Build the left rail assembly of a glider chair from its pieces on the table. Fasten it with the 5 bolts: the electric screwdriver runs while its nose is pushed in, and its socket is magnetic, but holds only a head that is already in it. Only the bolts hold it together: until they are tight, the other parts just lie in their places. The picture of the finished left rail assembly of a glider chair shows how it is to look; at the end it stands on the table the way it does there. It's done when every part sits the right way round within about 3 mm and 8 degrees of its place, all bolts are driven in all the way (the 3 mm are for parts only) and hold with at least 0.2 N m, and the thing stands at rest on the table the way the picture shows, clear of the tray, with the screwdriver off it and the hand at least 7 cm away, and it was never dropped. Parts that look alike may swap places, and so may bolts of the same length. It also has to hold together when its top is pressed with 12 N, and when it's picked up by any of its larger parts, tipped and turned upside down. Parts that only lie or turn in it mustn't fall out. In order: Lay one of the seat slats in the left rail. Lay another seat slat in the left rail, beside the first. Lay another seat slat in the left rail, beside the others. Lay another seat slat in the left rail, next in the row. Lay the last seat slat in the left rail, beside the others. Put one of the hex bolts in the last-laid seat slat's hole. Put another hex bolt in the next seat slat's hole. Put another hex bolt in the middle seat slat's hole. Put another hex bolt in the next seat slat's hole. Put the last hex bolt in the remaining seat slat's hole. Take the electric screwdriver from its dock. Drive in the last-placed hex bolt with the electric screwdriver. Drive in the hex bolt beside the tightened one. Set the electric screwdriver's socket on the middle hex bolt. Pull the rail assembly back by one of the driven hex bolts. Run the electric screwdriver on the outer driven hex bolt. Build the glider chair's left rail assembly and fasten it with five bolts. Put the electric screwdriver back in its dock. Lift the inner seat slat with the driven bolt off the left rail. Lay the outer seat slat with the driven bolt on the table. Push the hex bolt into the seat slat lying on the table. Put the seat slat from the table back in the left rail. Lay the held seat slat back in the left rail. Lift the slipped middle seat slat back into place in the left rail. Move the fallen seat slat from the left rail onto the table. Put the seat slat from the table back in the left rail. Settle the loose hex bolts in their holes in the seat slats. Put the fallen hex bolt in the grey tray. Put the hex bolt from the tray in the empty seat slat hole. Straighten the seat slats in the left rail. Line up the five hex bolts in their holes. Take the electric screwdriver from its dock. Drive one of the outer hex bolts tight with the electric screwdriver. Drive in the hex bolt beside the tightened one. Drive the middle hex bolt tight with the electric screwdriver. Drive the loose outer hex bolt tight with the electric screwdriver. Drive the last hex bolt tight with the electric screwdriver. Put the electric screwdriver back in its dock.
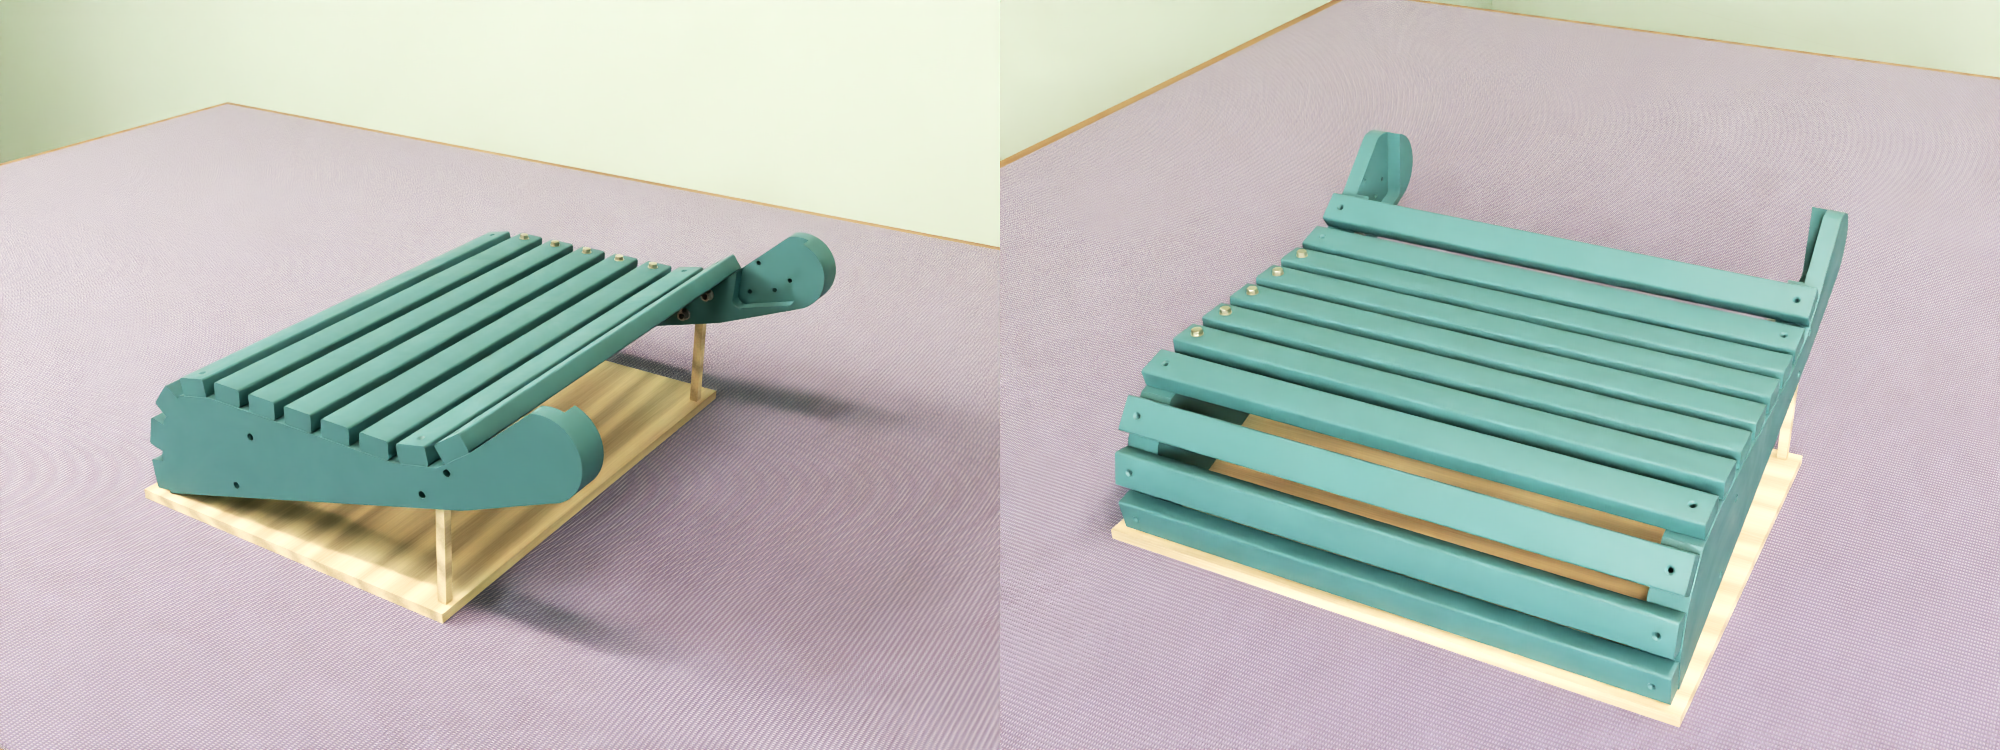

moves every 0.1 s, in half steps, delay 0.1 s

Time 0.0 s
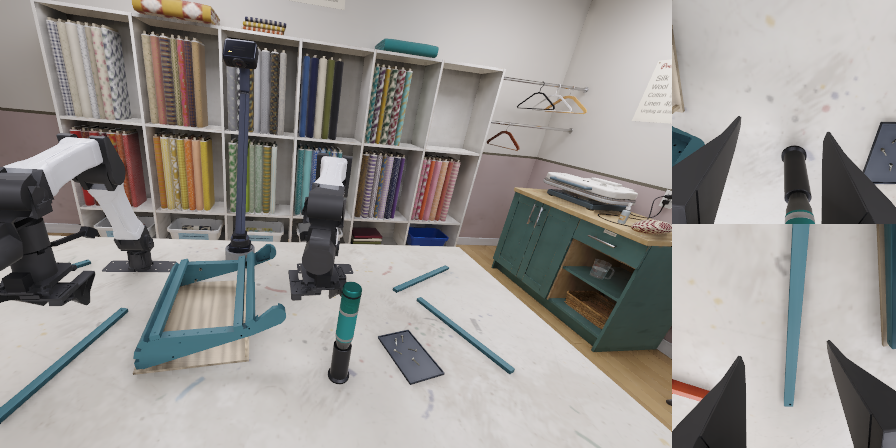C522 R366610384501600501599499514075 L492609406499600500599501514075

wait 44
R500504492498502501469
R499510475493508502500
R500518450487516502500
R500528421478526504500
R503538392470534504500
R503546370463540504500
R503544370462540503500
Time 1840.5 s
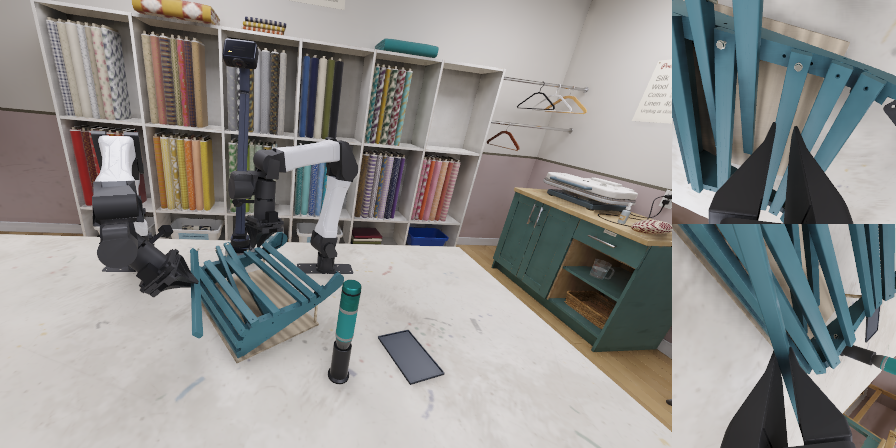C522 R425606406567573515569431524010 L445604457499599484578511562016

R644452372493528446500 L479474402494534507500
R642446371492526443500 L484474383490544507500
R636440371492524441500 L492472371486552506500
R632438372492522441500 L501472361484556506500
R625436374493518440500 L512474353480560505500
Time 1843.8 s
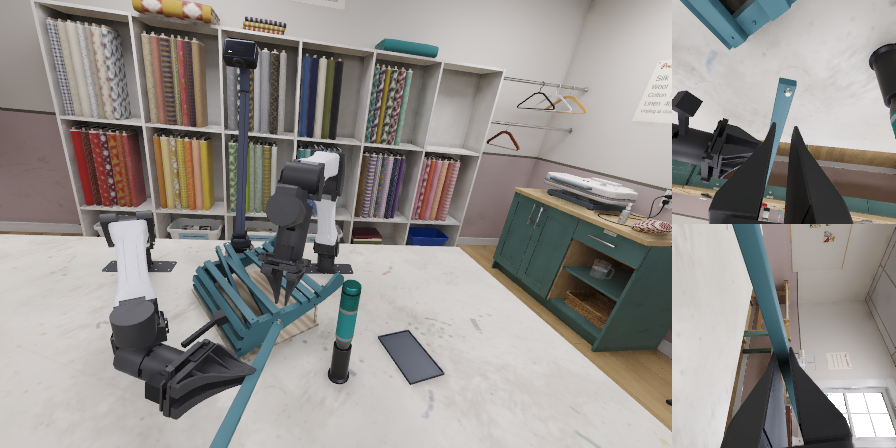C522 R472603346596501472505401514010 L477596380487589456598506482016

hold
hold
hold
hold
hold
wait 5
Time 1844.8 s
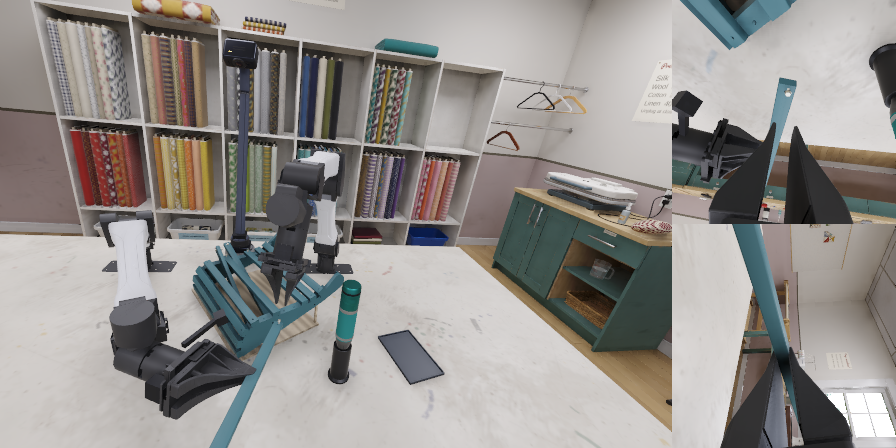C522 R472603346596501472505401514010 L477596380487589456598506482016

hold
hold
hold
hold
hold
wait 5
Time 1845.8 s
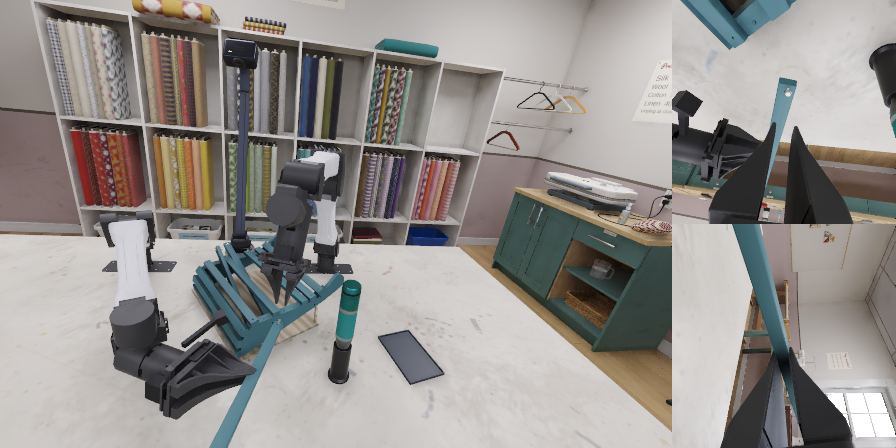C522 R472603346596501472505401514010 L477596380487589456598506482016

hold
hold
hold
hold
hold
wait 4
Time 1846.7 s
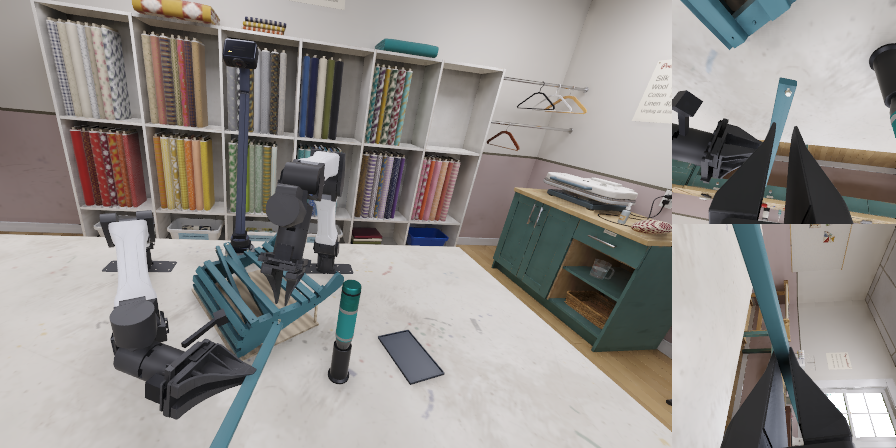C522 R472603346596501472505401514010 L477596380487589456598506482016

hold
hold
hold
hold
hold
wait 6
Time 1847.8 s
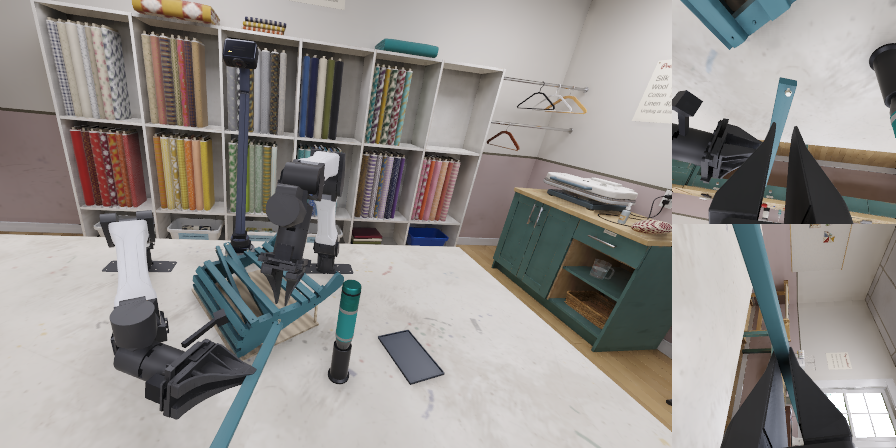C522 R472603346596501472505401514010 L477596380487589456598506482016

hold
hold
hold
hold
hold
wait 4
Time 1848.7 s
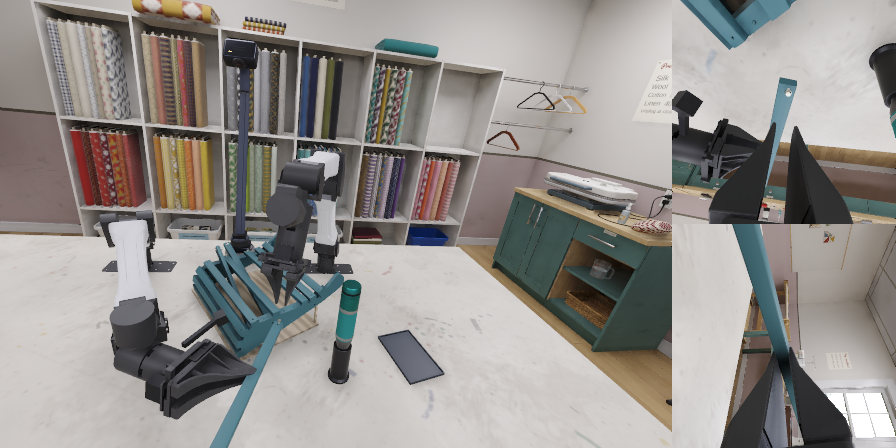C522 R472603346596501472505401514010 L477596380487589456598506482016

hold
hold
hold
hold
hold
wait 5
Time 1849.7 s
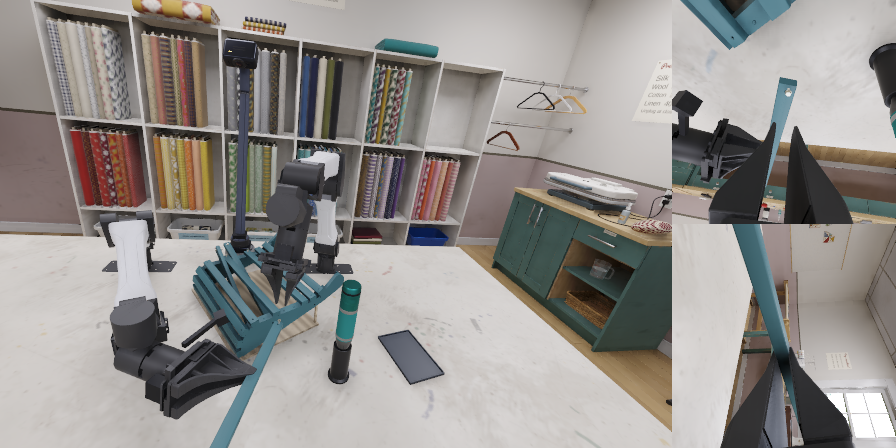C522 R472603346596501472505401514010 L477596380487589456598506482016

hold
hold
hold
hold
hold
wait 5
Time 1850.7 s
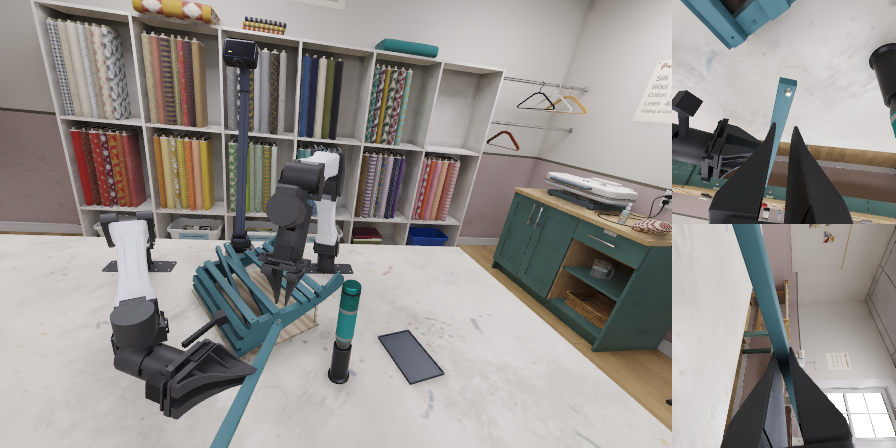C522 R472603346596501472505401514010 L477596380487589456598506482016

hold
hold
hold
hold
hold
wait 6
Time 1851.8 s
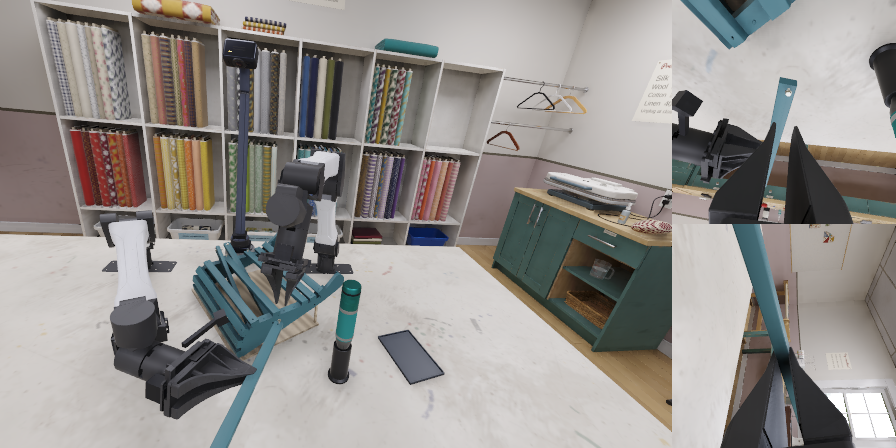C522 R472603346596501472505401514010 L477596380487589456598506482016

hold
hold
hold
hold
hold
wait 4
